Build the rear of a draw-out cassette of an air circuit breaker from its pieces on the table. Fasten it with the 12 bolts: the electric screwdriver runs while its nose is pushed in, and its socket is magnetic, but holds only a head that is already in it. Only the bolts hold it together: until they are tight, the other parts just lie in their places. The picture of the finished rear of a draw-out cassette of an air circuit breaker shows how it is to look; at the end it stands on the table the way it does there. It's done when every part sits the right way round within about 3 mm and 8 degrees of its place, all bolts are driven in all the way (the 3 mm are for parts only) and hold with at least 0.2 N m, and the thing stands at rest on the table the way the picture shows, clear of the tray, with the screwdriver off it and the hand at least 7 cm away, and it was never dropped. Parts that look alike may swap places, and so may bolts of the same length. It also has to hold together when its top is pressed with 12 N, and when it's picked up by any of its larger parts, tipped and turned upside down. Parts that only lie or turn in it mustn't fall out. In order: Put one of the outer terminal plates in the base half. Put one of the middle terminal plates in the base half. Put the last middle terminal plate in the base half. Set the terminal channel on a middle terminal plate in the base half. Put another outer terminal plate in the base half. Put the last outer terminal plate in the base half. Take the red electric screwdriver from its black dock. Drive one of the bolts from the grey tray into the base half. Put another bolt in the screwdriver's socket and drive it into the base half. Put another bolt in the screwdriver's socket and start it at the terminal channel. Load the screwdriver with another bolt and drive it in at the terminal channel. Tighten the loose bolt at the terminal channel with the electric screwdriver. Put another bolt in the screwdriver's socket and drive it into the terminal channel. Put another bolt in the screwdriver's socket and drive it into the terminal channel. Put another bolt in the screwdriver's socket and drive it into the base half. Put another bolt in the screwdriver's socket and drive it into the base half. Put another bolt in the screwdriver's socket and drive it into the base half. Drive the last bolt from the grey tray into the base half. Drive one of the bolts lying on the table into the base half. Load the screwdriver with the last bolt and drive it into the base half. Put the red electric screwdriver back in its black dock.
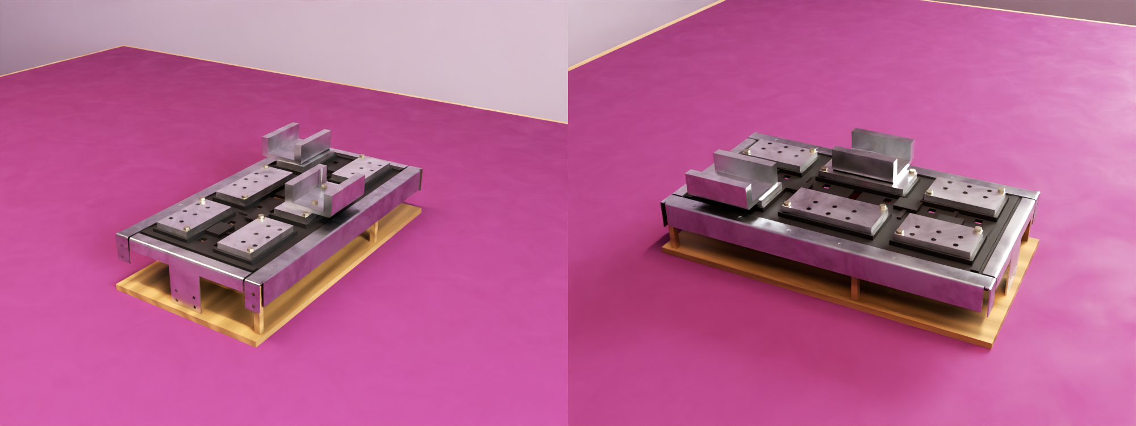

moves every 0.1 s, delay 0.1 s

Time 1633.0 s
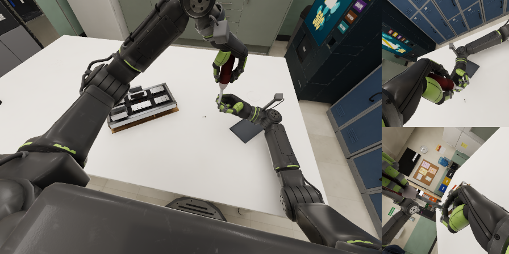C556 R521602341410479463462501592000t518541606i519553607m507545563r490543556l478542551e574617261 L523572342496600502403497476026t516478624i524437626m505436625r490457556l478458551e441566325 E512556

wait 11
Rt500504498
hold
hold
hold
hold
Rt500502499i500498499
Rt500499500i500501500
Rt500497500i500503500
Rt500495500i500505500
R500499499t500495500i500505500
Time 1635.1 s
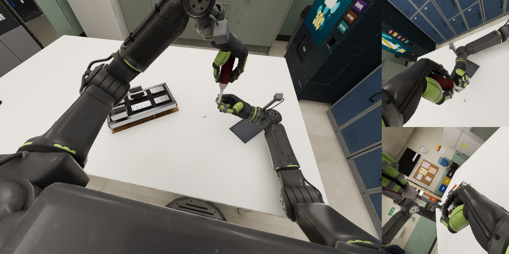C556 R521602341410479463462501592000t518540606i519554608m507545563r490543556l478542551e574617261 L523572342496600502403496476026t516478624i524437626m505436625r490457556l478458551e441566325 E512556

Ri499504500m500499505r500499502l501498502
Rt499498500m500498507r500498506l501497503
Rm500499509r500499505l501498506
Rr500499503
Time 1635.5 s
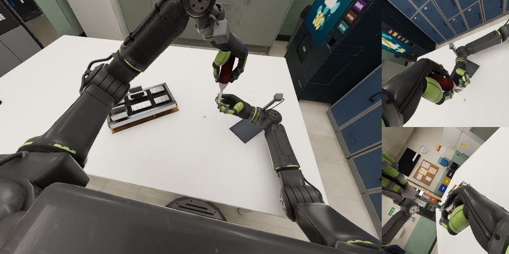C556 R521602341410479463462501592001t518535606i519560607m507543567r490542558l479540553e574617261 L523572342496600502403496476026t516478624i524437626m505436625r490457556l478458551e441566325 E512556

Rm500501504r500500502l500500503
Rr500500502l500500502
Rr500500502l500500502
R500499499m500500501r500500502 Lm501506498
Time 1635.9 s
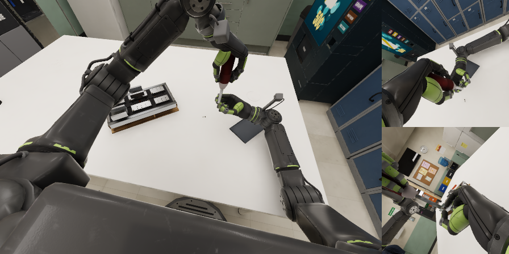C556 R521602341410479463462501592002t518534606i518560608m507544573r490541563l479539557e574617261 L523572342496600502403496476026t516478624i524437626m505436625r490457556l478458551e441566325 E512556

R501500500i500499500r500499503l500500502
R504501501501500499500t500501500r500499502l500500501 Li498509497
R507503503502500496500t500503499i500497499m500500498r500500499l500500499 L499497499
R508506506504500489500t501504498i501496498m500500497r500500497l501500497 L497496499
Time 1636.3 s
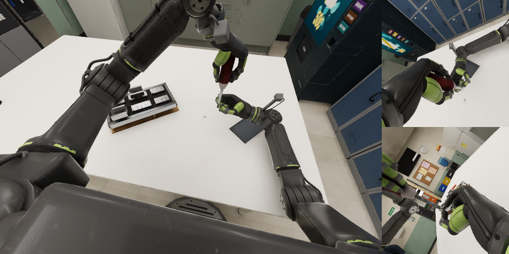C556 R522603342409480463462500592002t518534606i518560608m507543574r490540566l478539560e574617262 L523572342496600502403496476026t516478624i524437626m506436625r490457556l478458551e442566325 E512556

R506509510508500480500t501504498m500500497 L495494500500499500500i498508497
R503512512512501470500t500498501i500502501m499500502r500500502l500500501 L487494503500498500500
R498514513515501463500t499496502i499504502m499500502r500500502l500500502 L477496506500496500500
R494515513517501460500t499495502 L465499510500495500500
